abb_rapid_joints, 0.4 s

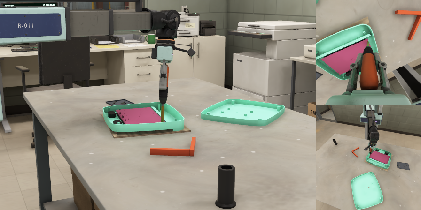R joints -19 89 142 142 -5 -98 -133, 722 207 164, -13 -11 -99, -47 -87 16, 30. Torso joints 675. Base. Camera 56 -1239 473, 40 89 -23, 91 -41 -1
MoveAbsJ [-18.7,88.5,142.3,142.3,-4.7,-97.7,-132.6], vmax, fine, tool0;
g_MoveTo 29.7;
Set_torso [674.9];
Set_base [0.0,0.0,0.0];

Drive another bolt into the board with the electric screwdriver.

MoveAbsJ [-18.5,88.2,139.9,139.9,-4.3,-96.3,-133.2], vmax, fine, tool0;
g_MoveTo 19.9;
